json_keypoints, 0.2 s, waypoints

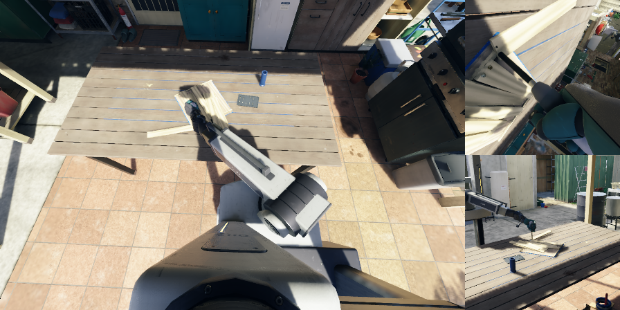R 609 398 138, 90 -26 -34, 19 96 -23, 0, tips 36 65 101, 19 31 74, 6 29 74, -9 26 69, -21 27 68. Base. Camera 7 175 884, 36 1 -93, 3 -100 0
{"arm": {"points": [500.2, 429.3, 178.7, 606.7, 388.6, 140.0, 610.5, 407.7, 135.5], "thumb": [36.3, 65.4, 101.4], "index": [19.1, 31.2, 73.5], "middle": [5.6, 28.6, 73.9], "ring": [-8.7, 25.7, 68.9], "little": [-20.5, 27.5, 67.6]}, "base": [0.0, 0.0, 0.000]}

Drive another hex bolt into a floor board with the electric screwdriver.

{"arm": {"points": [507.4, 423.1, 178.0, 612.8, 385.0, 133.9, 616.3, 404.3, 130.1], "thumb": [34.7, 67.3, 100.5], "index": [19.2, 31.2, 66.5], "middle": [5.7, 28.2, 72.1], "ring": [-8.4, 28.1, 52.1], "little": [-16.8, 28.4, 52.6]}, "base": [0.1, -0.2, -0.001]}
